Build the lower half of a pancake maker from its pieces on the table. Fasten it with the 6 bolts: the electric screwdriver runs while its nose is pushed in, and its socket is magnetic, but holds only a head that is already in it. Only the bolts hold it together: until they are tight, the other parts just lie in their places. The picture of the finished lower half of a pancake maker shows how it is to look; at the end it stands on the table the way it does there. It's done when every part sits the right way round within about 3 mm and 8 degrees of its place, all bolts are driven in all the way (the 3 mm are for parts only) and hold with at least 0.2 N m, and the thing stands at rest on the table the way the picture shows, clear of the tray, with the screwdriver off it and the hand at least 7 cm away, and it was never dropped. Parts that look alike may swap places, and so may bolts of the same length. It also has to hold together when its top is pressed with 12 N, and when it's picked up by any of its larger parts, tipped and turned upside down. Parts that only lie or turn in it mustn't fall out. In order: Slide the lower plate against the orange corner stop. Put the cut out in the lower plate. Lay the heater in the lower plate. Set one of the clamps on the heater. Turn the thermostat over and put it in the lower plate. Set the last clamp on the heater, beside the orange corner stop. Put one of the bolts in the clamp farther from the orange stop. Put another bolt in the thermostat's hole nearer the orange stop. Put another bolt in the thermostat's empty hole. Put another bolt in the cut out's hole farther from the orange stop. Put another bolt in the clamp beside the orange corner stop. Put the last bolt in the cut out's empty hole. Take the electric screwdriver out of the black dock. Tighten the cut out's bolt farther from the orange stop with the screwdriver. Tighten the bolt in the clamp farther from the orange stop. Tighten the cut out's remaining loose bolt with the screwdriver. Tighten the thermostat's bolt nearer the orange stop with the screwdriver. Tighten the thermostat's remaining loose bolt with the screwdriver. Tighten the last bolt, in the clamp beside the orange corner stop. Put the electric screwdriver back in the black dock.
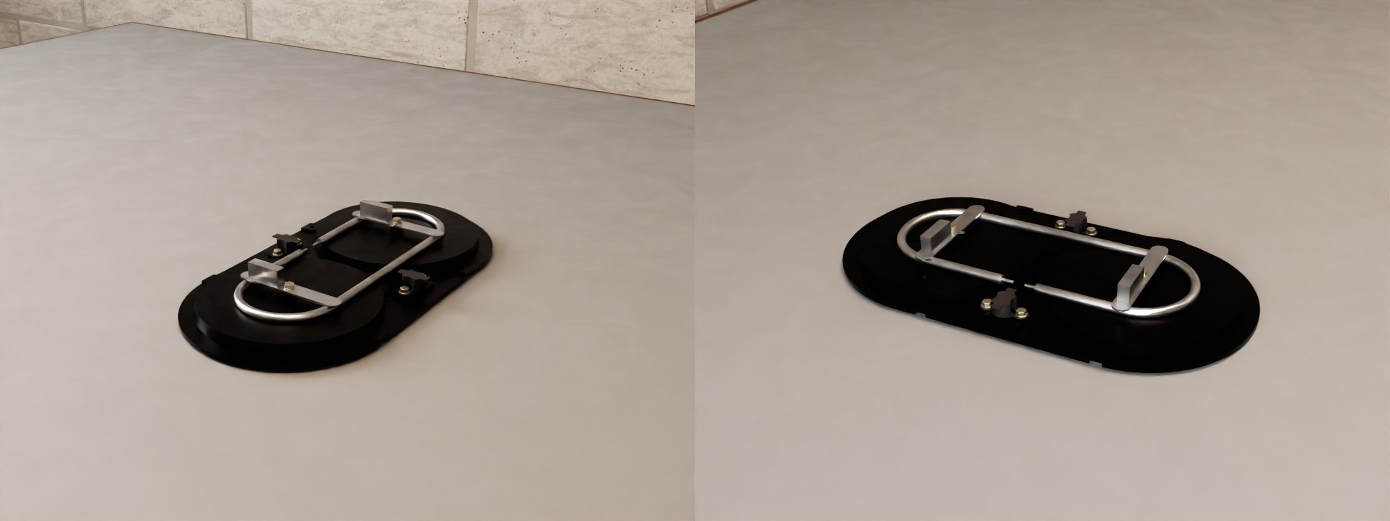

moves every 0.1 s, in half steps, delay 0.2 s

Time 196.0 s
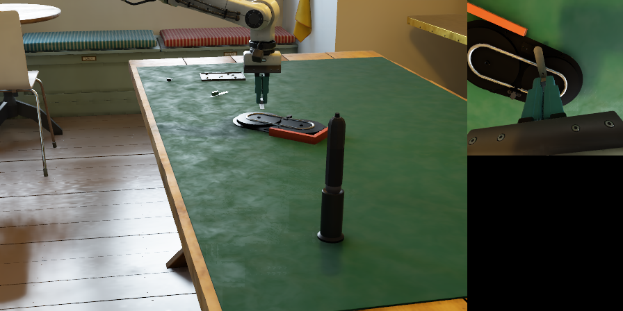C521 R518635705500600500400500504006e435554699

R502510533500548500500
R501506524500534500500
R501504515500522500500
hold
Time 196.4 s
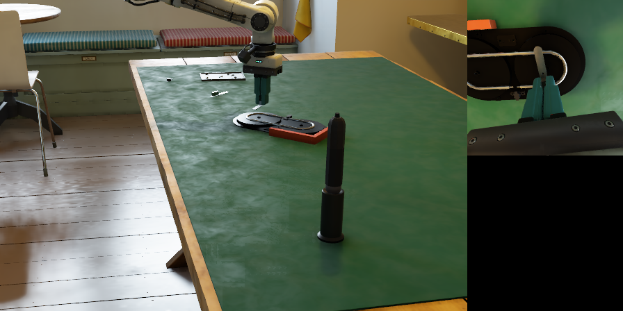C521 R519639715500600500412500547006e438555697

hold
hold
hold
hold
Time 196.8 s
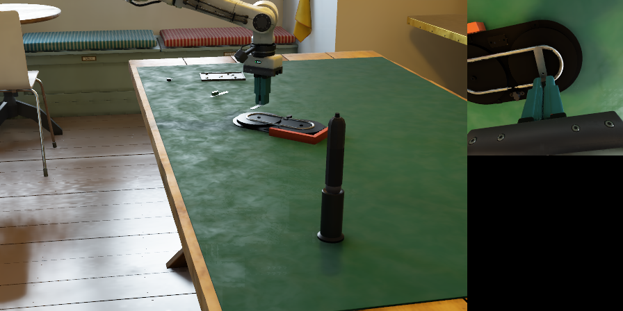C521 R519639716500600500415500553006e439555697

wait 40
R500500500
R500506500
R500516500
R501524498
R501526498
R502520501
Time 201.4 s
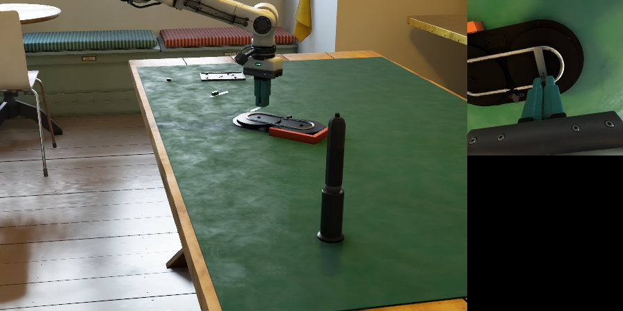C521 R519641716500600500415500553006e439556696

R501514503
R500510500
R500508500
R500504500
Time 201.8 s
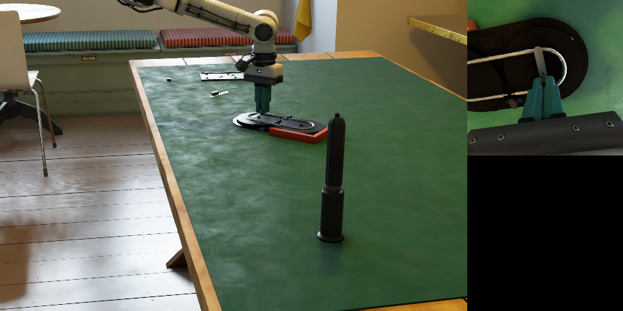C521 R519645716500600500415500553006e441558694

hold
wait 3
R498500499500502500514
R498500499500502500507
R500500500500500500500
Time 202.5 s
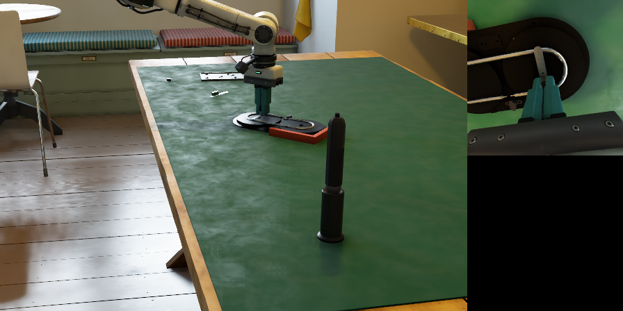C521 R519646716500600500415500553006e441559694

hold
hold
hold
hold
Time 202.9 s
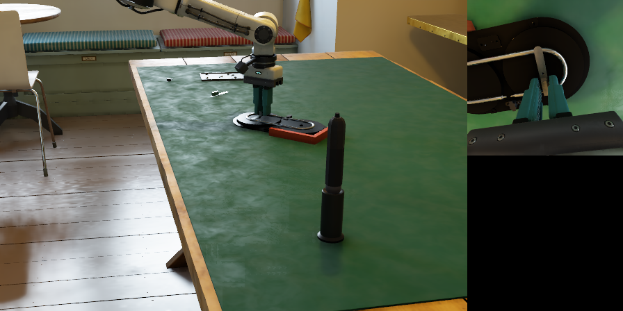C521 R519646716500600500415500553013e441559694

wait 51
R498492499
R498468499
R498446499
R500436500
R499442502
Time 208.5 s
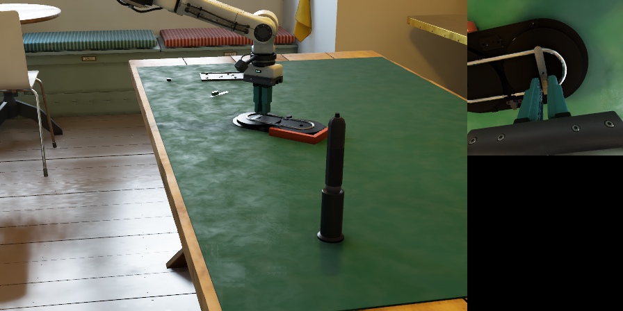C521 R519644716500600500416500553013e440557695

R500464500
hold
hold
hold
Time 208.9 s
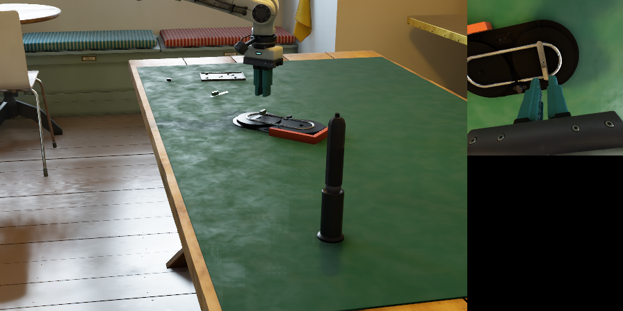C521 R519633716500600500415500553013e438551698

hold
B502506500
B507518500
B512531499
B515542499
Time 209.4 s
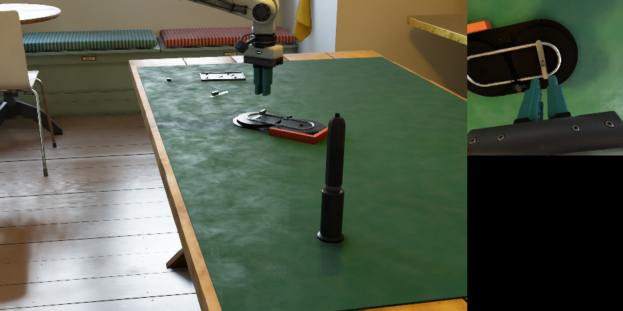C521 R520633720500600500415500553013e438551702

B518550499
B520554499
B520555499
B519552500
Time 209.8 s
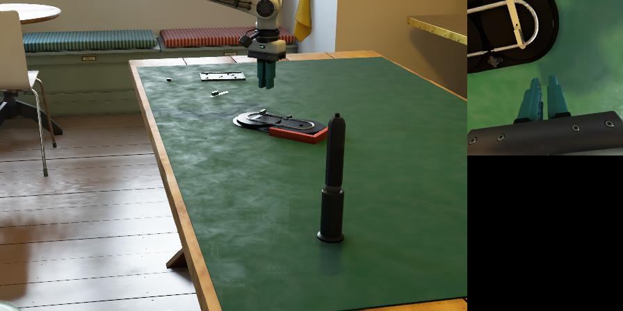C521 R523633738500600500416500554013e441551717

B517545500
B513534499
B508521499
hold
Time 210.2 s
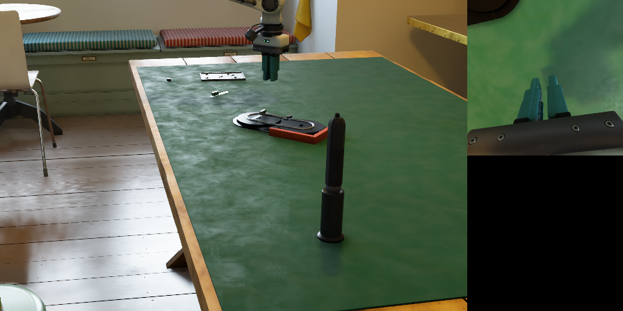C521 R527633761500600500416500554013e445551743

hold
hold
hold
hold
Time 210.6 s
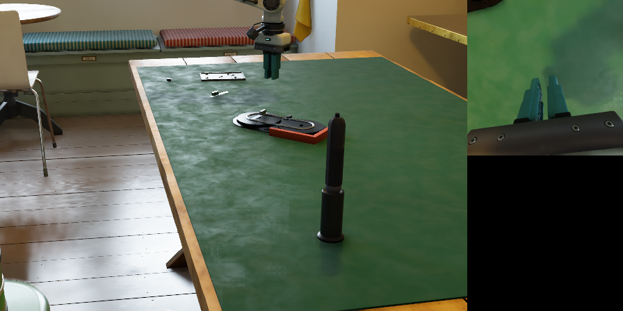C521 R527633763500600500416500554013e446551746

hold
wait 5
R500500500500500500533
R494498504
R484498513
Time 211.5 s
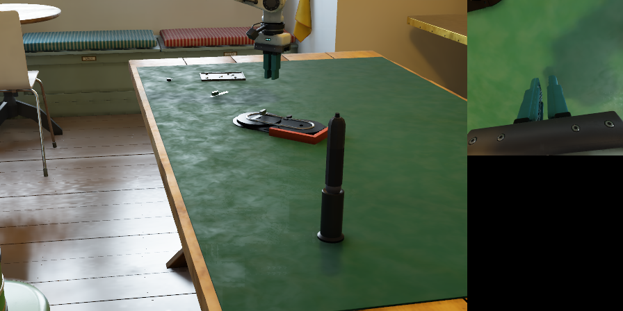C521 R527633763500600500416500554013e446551745

R466496526503500499500
R449494538503500497500
R433490551505500498500
R422490562506500496500
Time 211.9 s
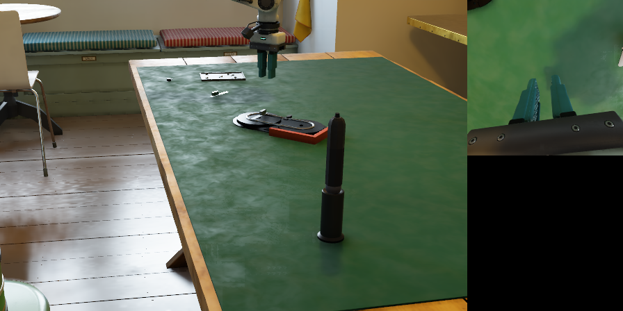C521 R521633768501600502416500554030e439550749

R416492568506500496500
R412494571506500496500
R415496570505500498500
R416500568505500498500
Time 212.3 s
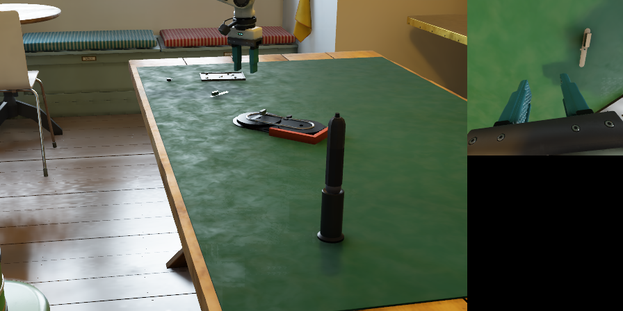C521 R506631780503600505416500554046e426548755

R414500567505500498500
R413498569506500496500
R412498571506500496500e425502505
R413502569506500496500
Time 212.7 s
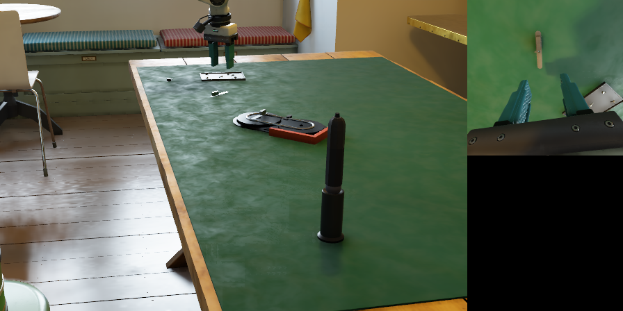C521 R486631796506599510416500554046e406546759

R414506565506500496500
R414510565505500498500
R416516566505500498500
R419524565506500496500
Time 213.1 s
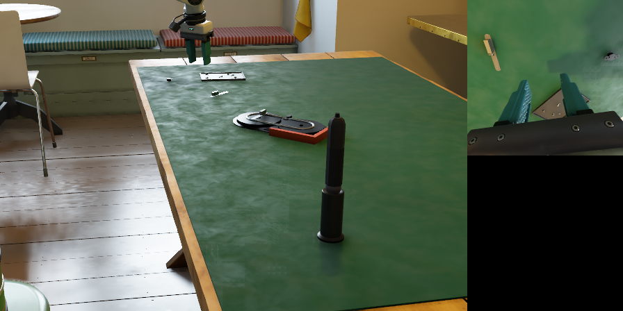C521 R467632810509599514416500554046e393547759

R423532560506500496500
R430540559505500498500
R443544548505500498500
R457544535
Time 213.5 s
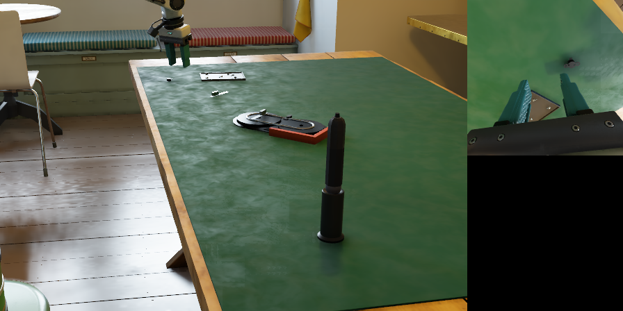C521 R453637821511598517416500554046e386550757

R472534521
R488526508
R497514501
R500506500
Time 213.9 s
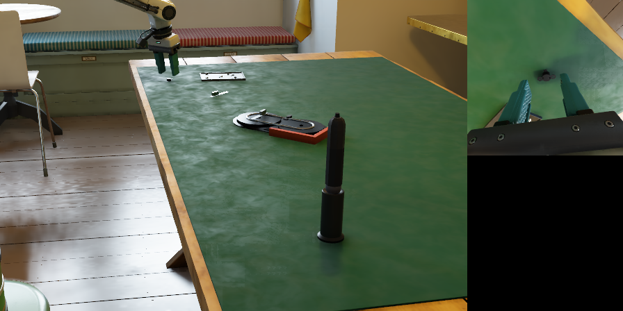C521 R445645827512598518416500554046e386555756

hold
hold
hold
hold
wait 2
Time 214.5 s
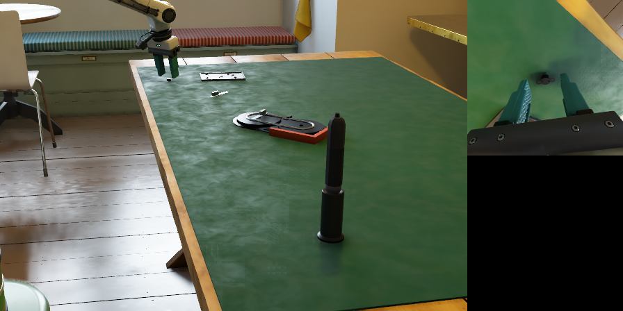C521 R445647828512598519416500554046e386557756

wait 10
R498500499501500498492
R498506499
R498512499
R498516499
R498516499
hold
